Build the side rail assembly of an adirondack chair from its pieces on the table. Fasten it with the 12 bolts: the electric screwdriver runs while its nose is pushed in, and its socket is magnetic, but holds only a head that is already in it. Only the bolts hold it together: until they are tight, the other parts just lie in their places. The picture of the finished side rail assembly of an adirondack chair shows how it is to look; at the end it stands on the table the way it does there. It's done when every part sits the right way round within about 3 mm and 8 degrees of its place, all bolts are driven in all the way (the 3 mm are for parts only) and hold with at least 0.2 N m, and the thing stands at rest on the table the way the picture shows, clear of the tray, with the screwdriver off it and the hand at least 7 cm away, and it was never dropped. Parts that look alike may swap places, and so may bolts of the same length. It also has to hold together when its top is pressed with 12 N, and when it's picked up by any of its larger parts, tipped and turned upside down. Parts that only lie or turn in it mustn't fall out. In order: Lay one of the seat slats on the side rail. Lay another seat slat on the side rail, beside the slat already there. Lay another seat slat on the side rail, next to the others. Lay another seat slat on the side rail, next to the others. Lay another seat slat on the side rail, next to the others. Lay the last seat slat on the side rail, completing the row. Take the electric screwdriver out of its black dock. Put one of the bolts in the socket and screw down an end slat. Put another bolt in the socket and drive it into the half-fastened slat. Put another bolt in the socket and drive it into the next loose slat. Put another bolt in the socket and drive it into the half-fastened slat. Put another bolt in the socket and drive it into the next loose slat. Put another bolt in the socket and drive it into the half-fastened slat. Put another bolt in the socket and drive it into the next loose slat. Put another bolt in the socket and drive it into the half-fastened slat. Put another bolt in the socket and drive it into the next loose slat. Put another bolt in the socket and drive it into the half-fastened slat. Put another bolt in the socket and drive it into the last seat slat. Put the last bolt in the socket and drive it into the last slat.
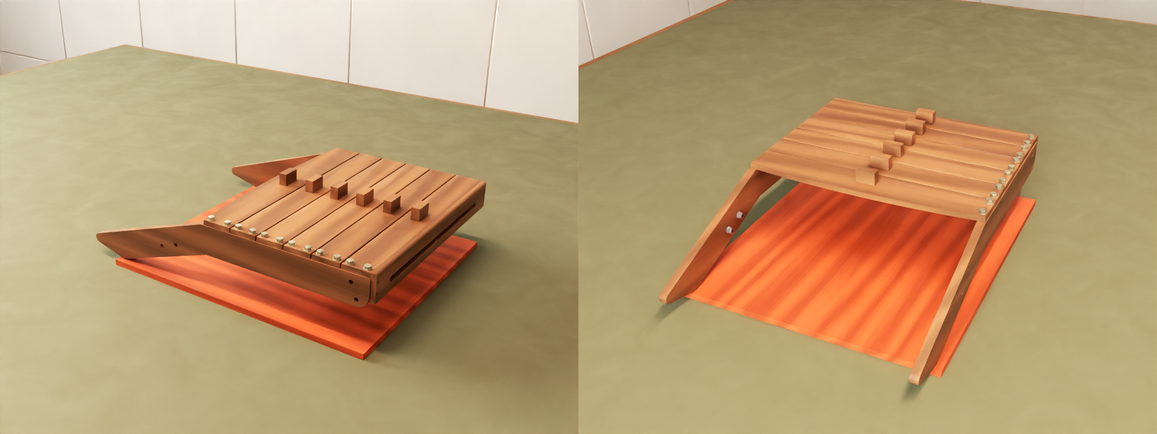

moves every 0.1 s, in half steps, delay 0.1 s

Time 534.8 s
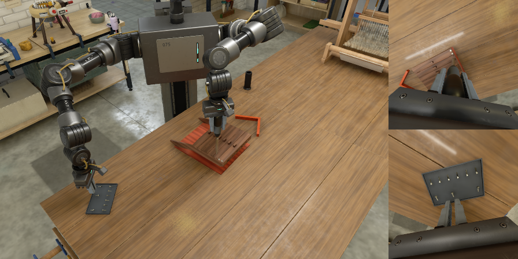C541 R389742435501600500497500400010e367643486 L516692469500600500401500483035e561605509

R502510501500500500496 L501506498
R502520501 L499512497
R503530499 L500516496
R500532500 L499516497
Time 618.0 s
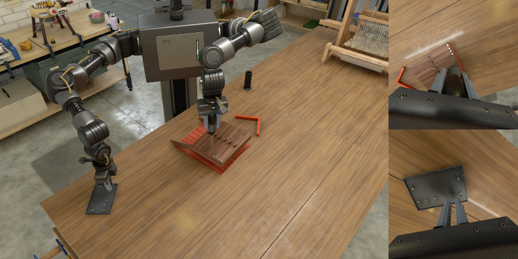C541 R405743441500600500501500600012e371649483 L511693473500600500401500483035e559605507

R502526501500498500505 L501512498
R502518501 L500508500
R500512500 L500506500
R500508500 L500504500
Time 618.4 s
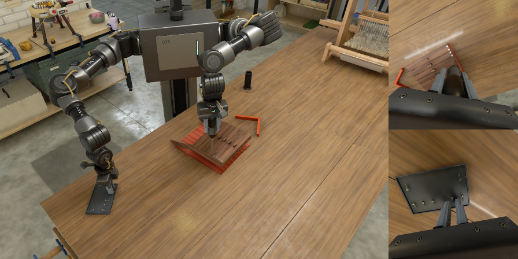C541 R406749441500600500498500600008e372652483 L511697472500600500401500483035e559607506

L500504500
L502504501
hold
hold
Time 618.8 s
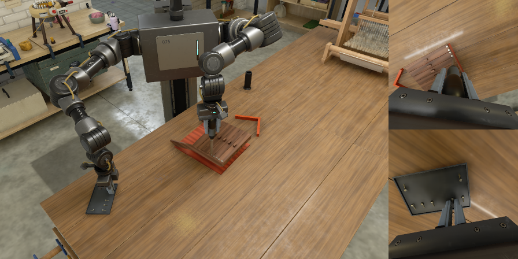C541 R406750440500600500498500600007e372652483 L511698472500600500401500483035e559608506

hold
R499500502 L499498502
hold
hold
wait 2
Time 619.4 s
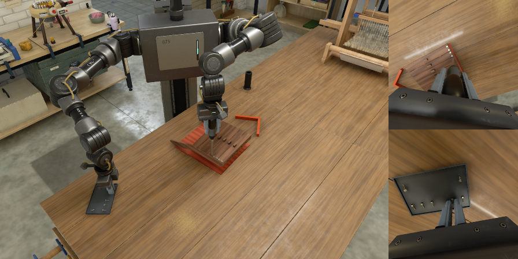C541 R405750441500600500498500600007e372652483 L511698472500600500401500483035e559608506

hold
hold
L500498500
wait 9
R500500500500498500497
L499500502
R500500500500500500500 L499502502
L498504499
R502500501500500500497 L500504500
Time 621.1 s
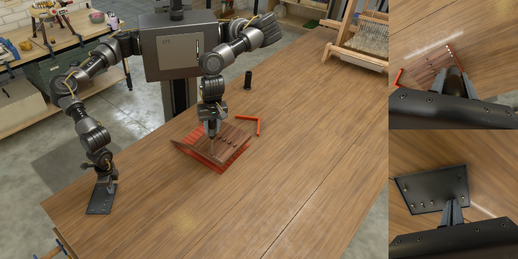C541 R406750441500600500497500600002e372652483 L511698472500600500401500483035e559608506

L500504500
L501504503
hold
hold
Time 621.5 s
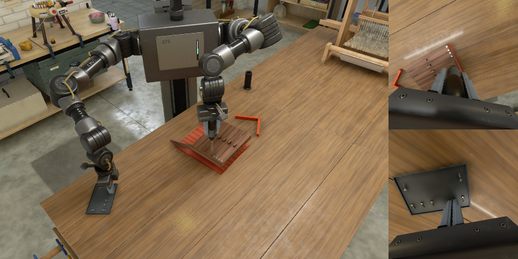C541 R406750441500600500497500600002e372652483 L511699472500600500401500483035e559609505

L500500500
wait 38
R500496500 L500502500
R500492500 L500504500
R504478502 L500508500
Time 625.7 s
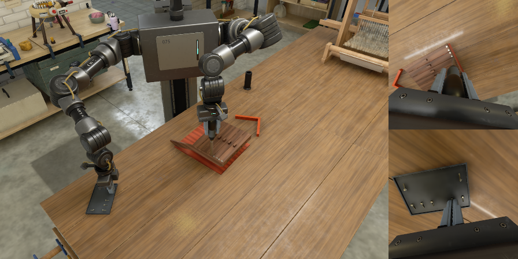C541 R406750441500600500497500600002e372652483 L511699472500600500401500483035e559609505

R508462506 L502510501
R516444508500498500500 L502510501
R525428513501494498500
R537424520500484496500 L500508500
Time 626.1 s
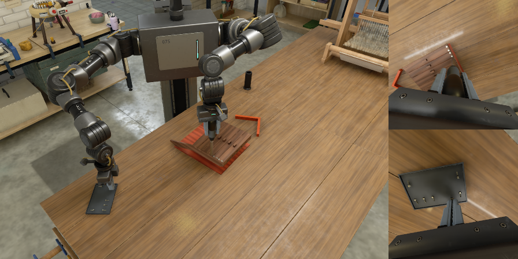C541 R407744442500600500497500600002e371649483 L511700472500600500401500483035e559609505

R549430528500468491500e490456506 L500508500
R558448535500450484500
R567468540500432479500 L500508500
R574484544497420476500
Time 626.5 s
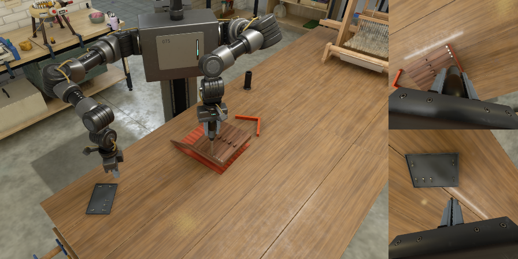C541 R416731447505600499478502598002e369641484 L511700472500600500401500483035e559609505

R579488542492412473500 L500510500
R580488545488412471500e490498506
R582488546484412471500
R582488546480414469500
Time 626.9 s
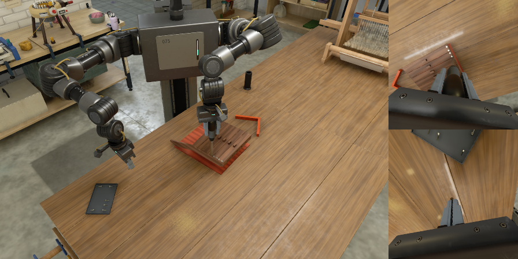C541 R430728455521598502431513571002e367641486 L511701472501600500401501483035e559610505

R580490545476414469500
R578490546474416468500
R578490546469416468500e497512501 L500508500
R580488545466418466500
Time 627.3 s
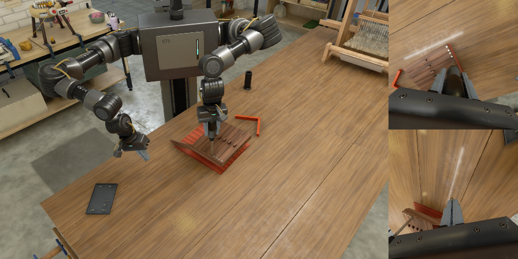C541 R445725464538592505409536520002e366642486 L511701472500600500401500483035e559610505

R580488545461420466500
R582488546457422466500 L500508500
R579490547454426467500 L500510500
R579488547453426466500e513524493
